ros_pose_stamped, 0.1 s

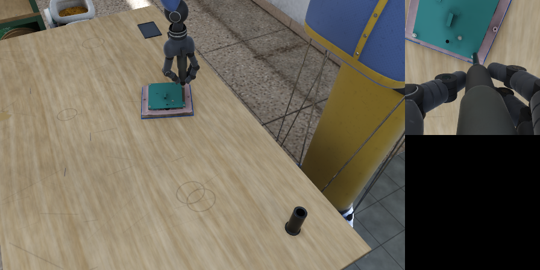R 503 -388 938, -2 1 -100, -99 10 2, 18, tips 0 -17 176, 15 28 178, -15 19 177. Base. Camera 911 481 1696, -33 -57 -75, -87 49 1
pose: {position: {x: 0.5026, y: -0.3884, z: 0.9376}, orientation: {x: 0.670, y: -0.743, z: -0.009, w: 0.002}}
gripper: {position: 0.0178}
thumb: {thumb_x: 0.0000, thumb_y: -0.0169, thumb_z: 0.1758}
index: {index_x: 0.0152, index_y: 0.0278, index_z: 0.1776}
middle: {middle_x: -0.0152, middle_y: 0.0191, middle_z: 0.1774}
base: {forward: 0.0000, left: 0.0000, turn_left: 0.000}

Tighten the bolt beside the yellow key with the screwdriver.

pose: {position: {x: 0.4906, y: -0.4169, z: 0.9499}, orientation: {x: 0.670, y: -0.742, z: -0.010, w: 0.003}}
gripper: {position: 0.0032}
thumb: {thumb_x: 0.0000, thumb_y: 0.0015, thumb_z: 0.1675}
index: {index_x: 0.0152, index_y: 0.0175, index_z: 0.1748}
middle: {middle_x: -0.0152, middle_y: 0.0022, middle_z: 0.1710}
